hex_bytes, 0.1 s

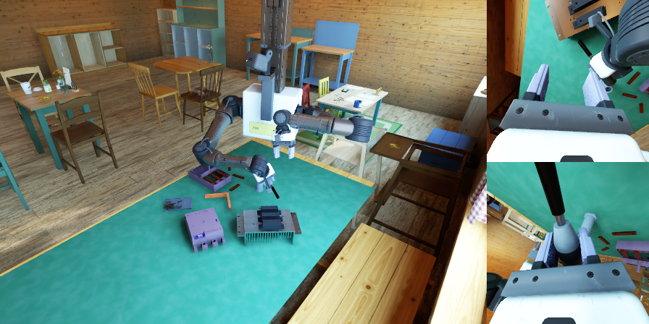R 128 849 1205, 31 82 49, -86 46 -22, 37. L 191 675 1153, 7 94 -34, -85 24 47, 60. Base. Camera 1024, 0 53 85, 100 0 0

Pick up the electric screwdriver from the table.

7FA80B7778DB7A38CDFF68448EC79B85586388B5D9800800800
